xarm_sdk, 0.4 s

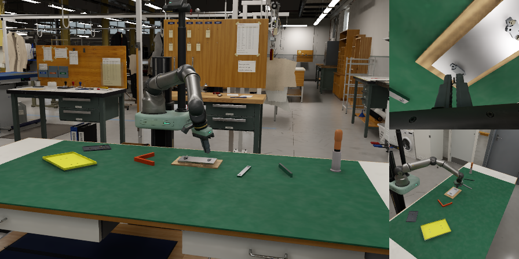R 542 446 75, -24 20 -95, -65 -76 1, 6. Base. Camera 2297 805 532, -95 -23 -20, -24 97 1
arm.set_servo_cartesian([541.7, 446.4, 74.9, 179.6, 18.2, -40.3])
arm.set_gripper_position(47)
base.move(0.0, 0.0, 0.0)

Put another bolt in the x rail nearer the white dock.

arm.set_servo_cartesian([542.0, 449.1, 57.5, 179.6, 18.5, -40.6])
arm.set_gripper_position(2)
